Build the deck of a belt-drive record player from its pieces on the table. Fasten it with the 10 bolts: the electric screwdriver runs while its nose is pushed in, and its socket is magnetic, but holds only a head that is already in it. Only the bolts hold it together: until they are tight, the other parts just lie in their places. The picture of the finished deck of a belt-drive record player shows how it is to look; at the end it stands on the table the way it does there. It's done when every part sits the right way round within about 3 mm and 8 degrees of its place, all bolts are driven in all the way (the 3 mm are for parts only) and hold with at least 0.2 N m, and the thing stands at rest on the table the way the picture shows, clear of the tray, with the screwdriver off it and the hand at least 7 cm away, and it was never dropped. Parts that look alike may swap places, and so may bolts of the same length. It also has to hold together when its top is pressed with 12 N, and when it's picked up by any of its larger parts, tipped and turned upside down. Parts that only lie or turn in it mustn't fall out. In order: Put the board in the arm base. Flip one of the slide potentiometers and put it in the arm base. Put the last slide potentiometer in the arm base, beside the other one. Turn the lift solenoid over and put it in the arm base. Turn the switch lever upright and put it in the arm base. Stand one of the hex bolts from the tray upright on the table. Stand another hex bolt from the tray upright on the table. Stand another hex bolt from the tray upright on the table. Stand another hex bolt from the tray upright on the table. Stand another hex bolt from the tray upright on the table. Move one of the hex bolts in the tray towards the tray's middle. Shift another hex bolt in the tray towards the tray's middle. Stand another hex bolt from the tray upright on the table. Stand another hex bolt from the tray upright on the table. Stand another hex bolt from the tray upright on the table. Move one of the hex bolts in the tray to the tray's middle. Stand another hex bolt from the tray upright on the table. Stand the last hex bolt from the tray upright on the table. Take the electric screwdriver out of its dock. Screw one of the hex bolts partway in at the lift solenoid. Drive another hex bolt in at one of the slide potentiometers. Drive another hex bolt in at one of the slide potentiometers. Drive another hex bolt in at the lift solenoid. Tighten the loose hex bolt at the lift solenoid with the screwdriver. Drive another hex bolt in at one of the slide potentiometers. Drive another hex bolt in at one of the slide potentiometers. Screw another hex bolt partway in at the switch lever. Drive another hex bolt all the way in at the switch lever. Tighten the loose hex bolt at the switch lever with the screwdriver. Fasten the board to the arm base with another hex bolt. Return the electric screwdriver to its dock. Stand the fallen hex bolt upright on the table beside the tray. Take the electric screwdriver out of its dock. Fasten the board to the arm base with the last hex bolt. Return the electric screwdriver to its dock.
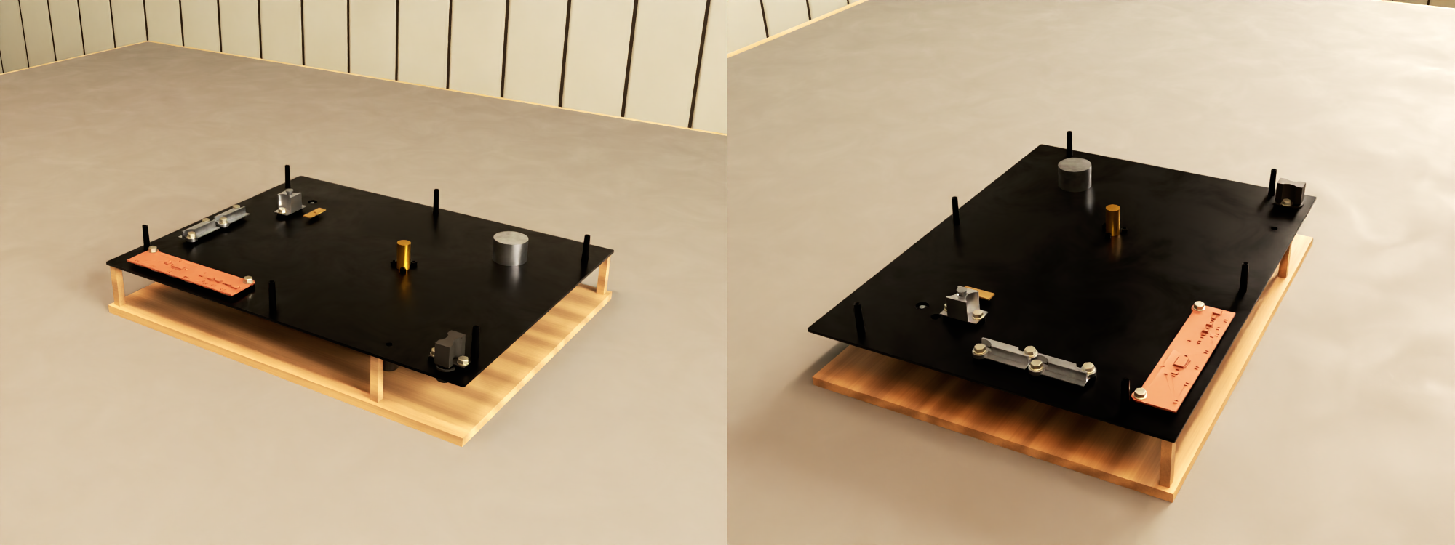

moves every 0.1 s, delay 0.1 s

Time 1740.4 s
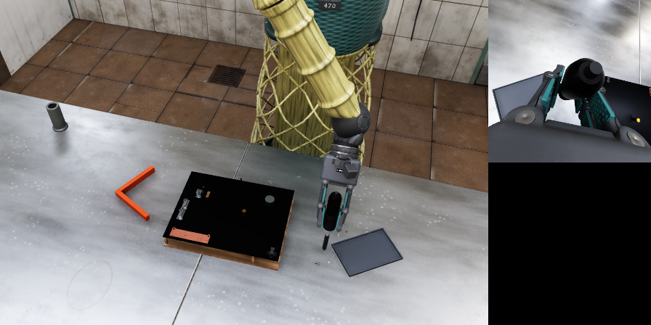C546 R552712411482576438404502529029e497570472

hold
hold
hold
hold
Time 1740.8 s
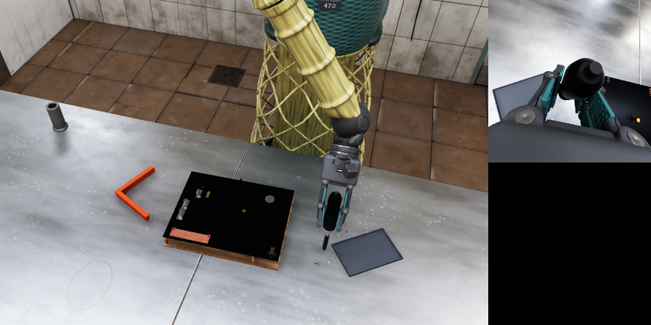C546 R552712411482576438404502529029e497570472

hold
hold
hold
hold
hold
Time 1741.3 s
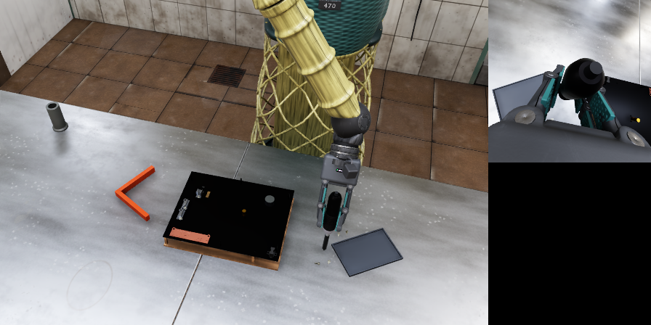C546 R552712411482576438404502529029e497570472

hold
hold
hold
hold
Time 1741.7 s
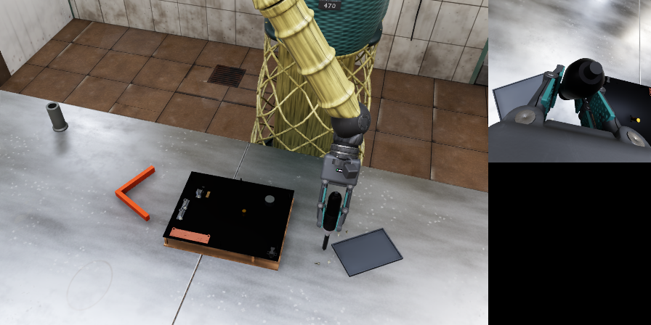C546 R552712411482576438404502529029e497570472

hold
R500497499
R501494499
R501490500
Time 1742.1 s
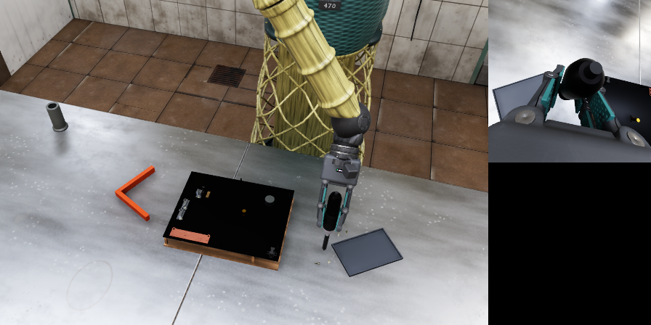C546 R552712411482577438404501529029e497570472

R500487501
R496484502500501500500
R490481503500503500500
R479479508500506500500
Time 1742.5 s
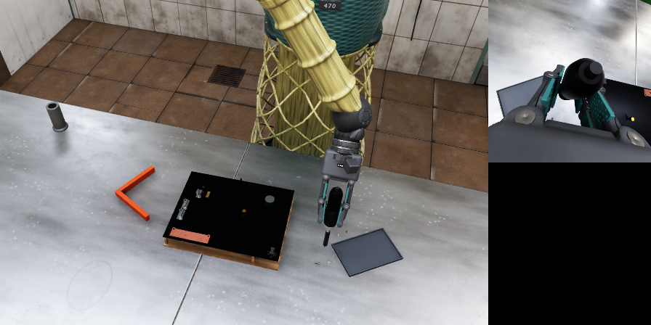C546 R551707411482576438405502530029e497566474

R466478513500509500500e478481515
R457479516500511500500
R453482516500513500500
R453485517500513501500
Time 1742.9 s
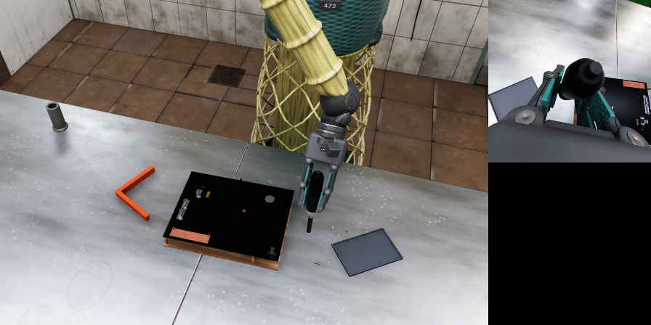C546 R538699415475576441409502541029e488557480

R453488518500513501500e475488516
R452489518500514501500
R451491519500514500500
R452492519500514500500
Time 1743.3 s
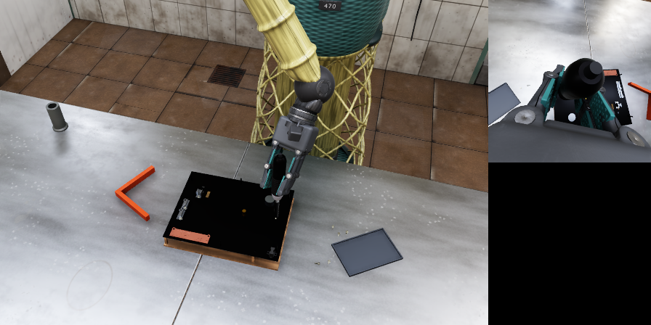C546 R518693423464576446418502557029e477551487

R453493518500514501500e473494515
R453495518501514501500
R452496517500514500500
R452498517500515500500
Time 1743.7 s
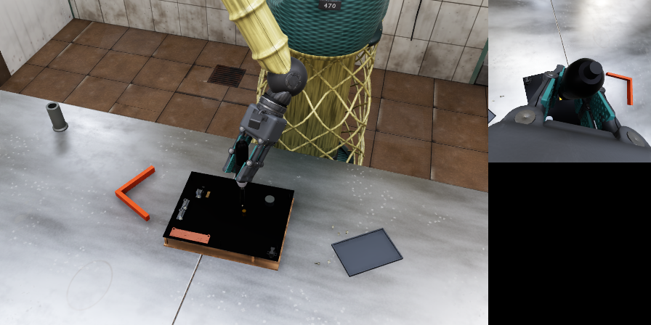C546 R497691431454576455431502572029e465548495

R452501518500515501500
R453504517500514501500
R454507517500513500500
R461509515500510500500e477508510
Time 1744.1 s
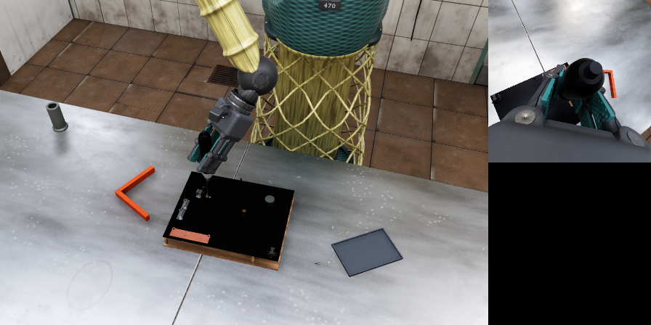C546 R477691438446576465448502585029e455548501

R471510512500508501500
R482510508501505501500
R491510504501503500500
R497506502
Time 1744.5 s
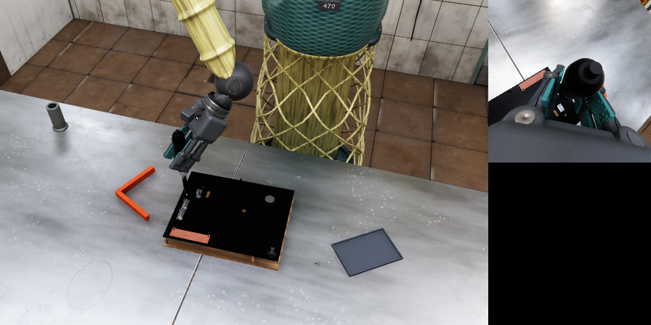C546 R463696444442576472458501591029e447551503

R499502501
hold
hold
hold
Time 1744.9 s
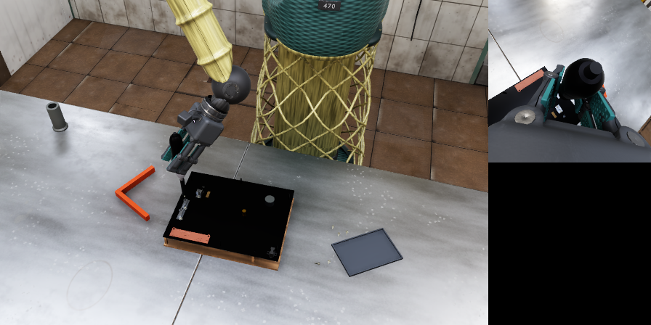C546 R462698444442577473459501591029e447553503

hold
hold
hold
hold
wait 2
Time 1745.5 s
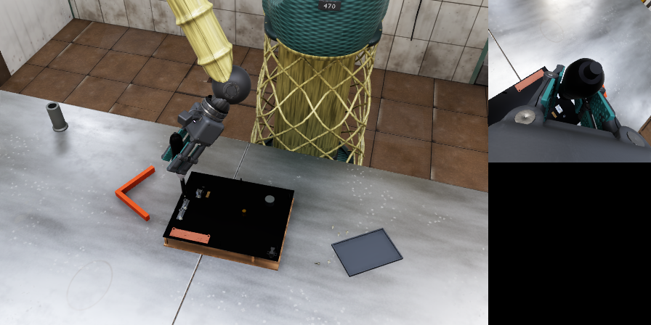C546 R462698444442577473459501591029e447553503

hold
hold
hold
hold
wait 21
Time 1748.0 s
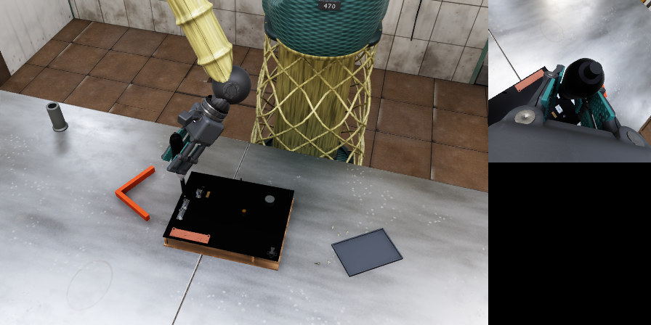C546 R462698444442577473459501591029e447553503

hold
hold
hold
hold
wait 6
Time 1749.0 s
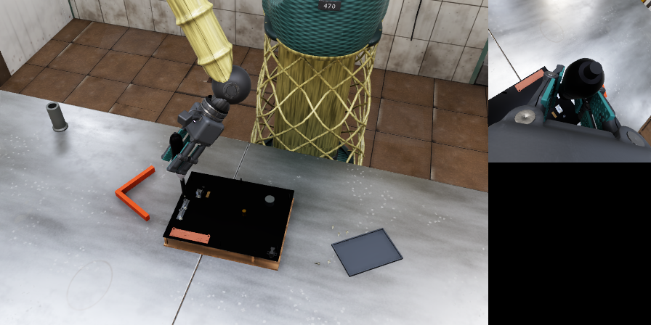C546 R462698444442577473459501591029e447553503

hold
hold
hold
hold
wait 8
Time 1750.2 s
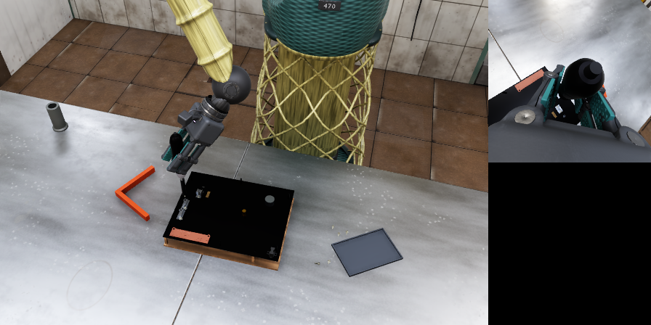C546 R462698444442577473459501591029e447553503

hold
hold
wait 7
R500500500
R500502500
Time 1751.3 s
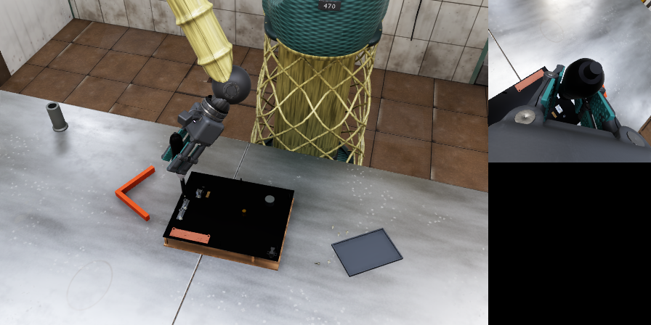C546 R462698444442577473459501591029e447553503

R501503500
R501503500
R501503500
R500502501
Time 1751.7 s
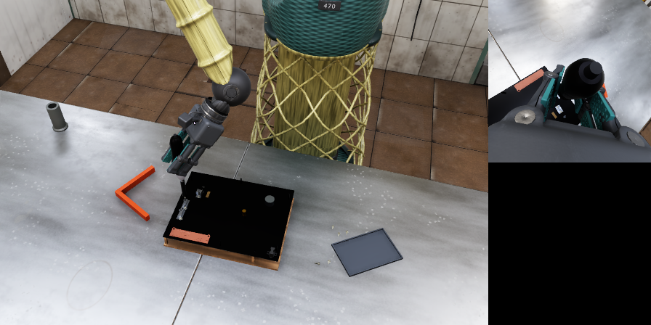C546 R462699444442577473459501591029e447554502

R500501501
R501501500
hold
R501500500
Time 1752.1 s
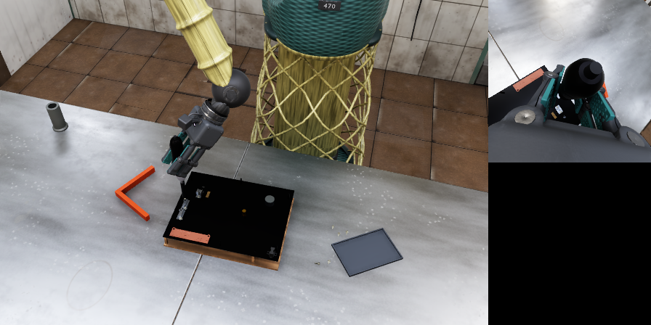C546 R462701444442577473459501591029e447554501

R500501500
hold
R500501500
R501501500
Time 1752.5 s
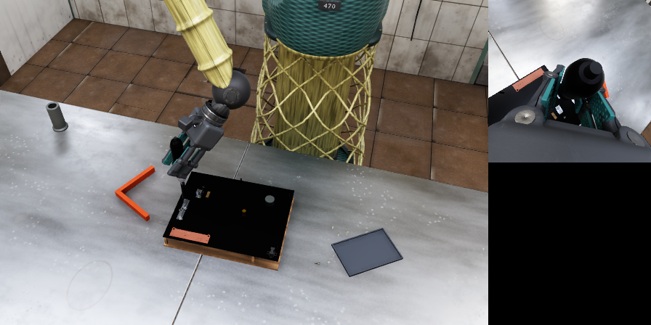C546 R462701444442577473459501591029e447555501

R501501501
R500501501
R500501500
R501501500
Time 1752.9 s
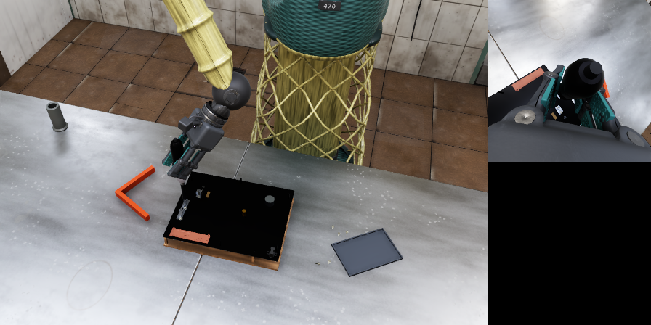C546 R462702444442577473459501591029e447556500

hold
R501499500
R500499500
hold
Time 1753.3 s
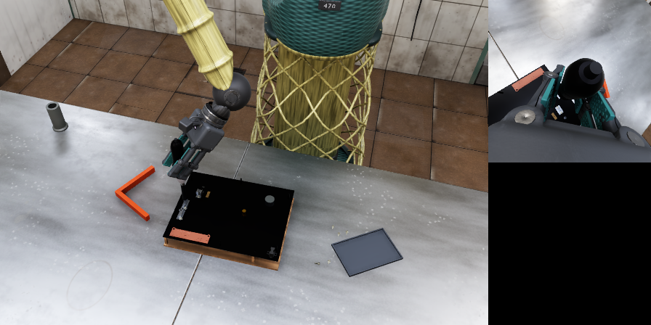C546 R462702444441576473459501591029e447556500

hold
hold
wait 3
R501500500
hold
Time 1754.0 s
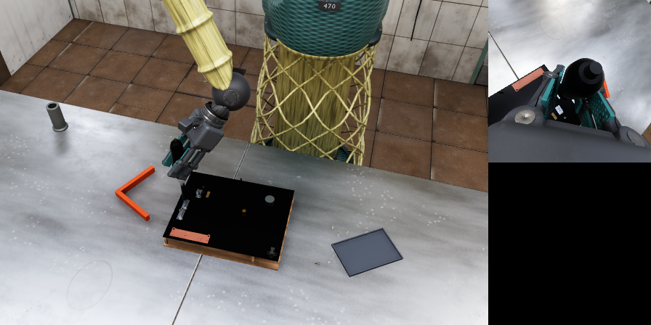C546 R462702444442577473459501591029e447556500

hold
hold
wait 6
R501500501
hold
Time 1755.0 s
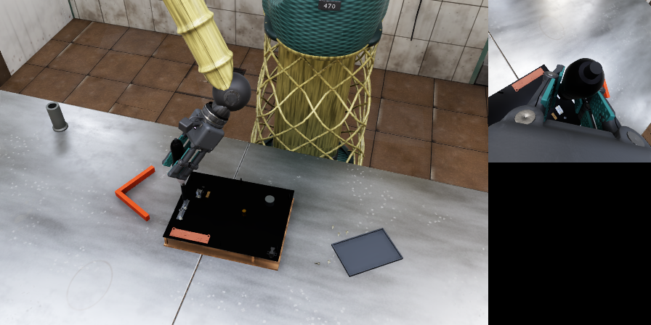C546 R462702444441576473459501591029e447556500

R501500501500500500500
R500500501
R499500501
R499500500
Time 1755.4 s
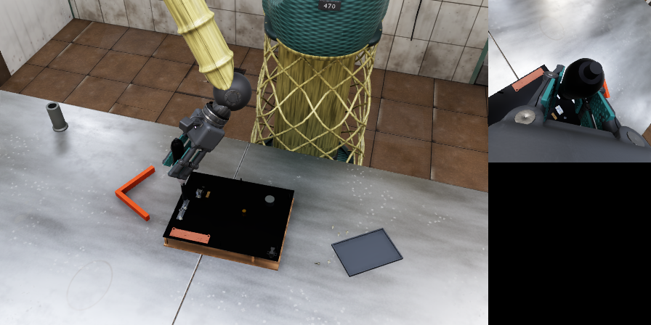C546 R462702444441576472459502591029e447556500

R499500499
R500500498
R501501498
hold
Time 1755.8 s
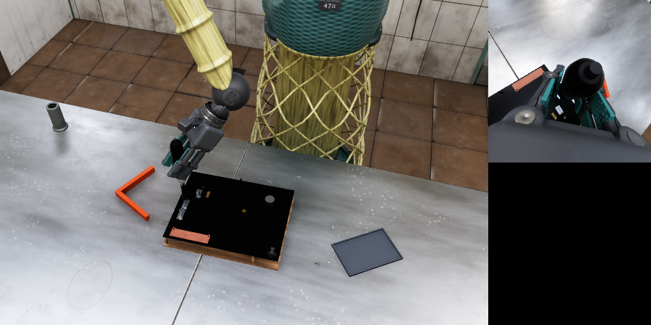C546 R462702444442577473459501591029e447556500

R502501499
R501501500
R501501501
hold
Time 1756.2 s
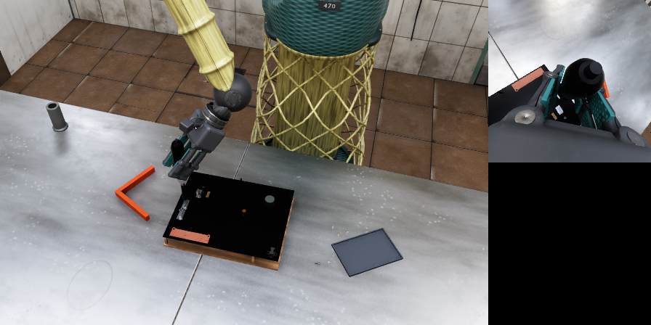C546 R462703444441576473459501591029e448556499

hold
R500501500
hold
R499503500
R499504500
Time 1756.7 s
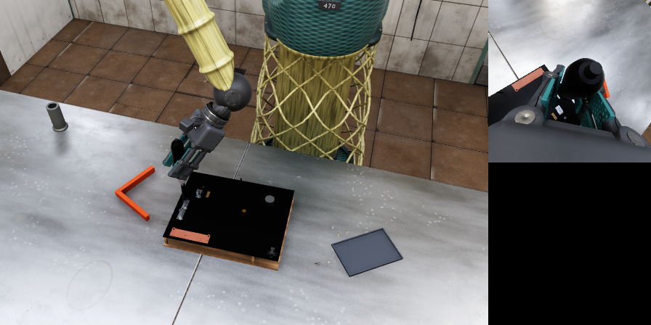C546 R462703444441576473459501591029e448556499

hold
hold
hold
hold
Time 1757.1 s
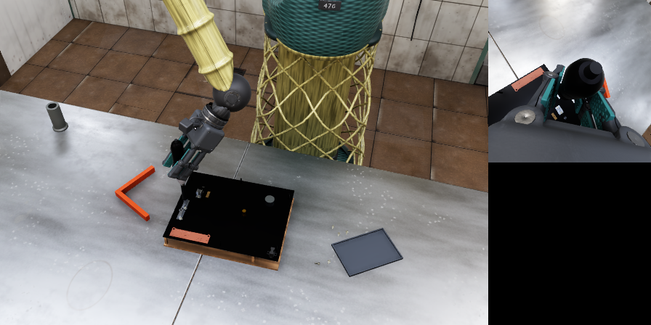C546 R462703444441576473459501591029e447556499

hold
hold
hold
R500502499
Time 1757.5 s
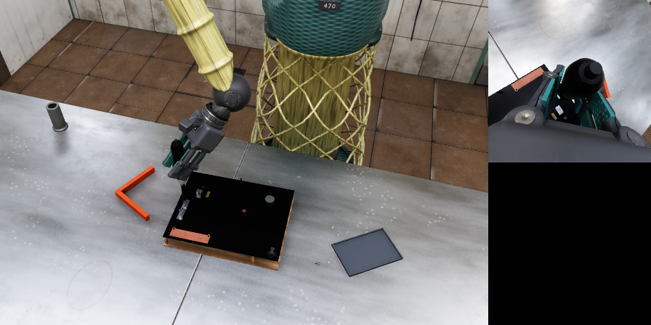C546 R462703444441576473459501591029e447556499

hold
hold
R500502500
hold
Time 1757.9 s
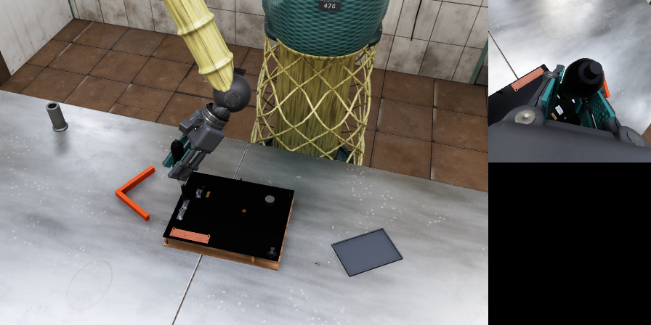C546 R462703444441576473459501591029e448556499

hold
hold
hold
hold
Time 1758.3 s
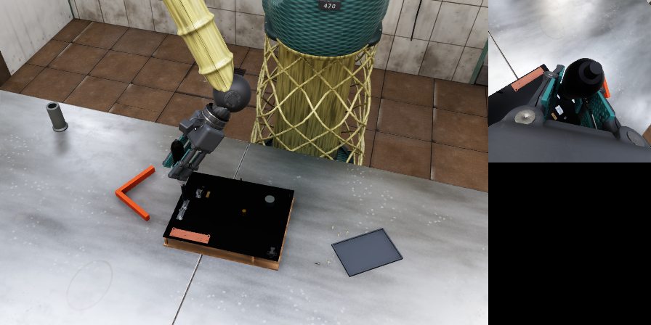C546 R462703444441576473459501591029e448556499

hold
R500502500
hold
hold
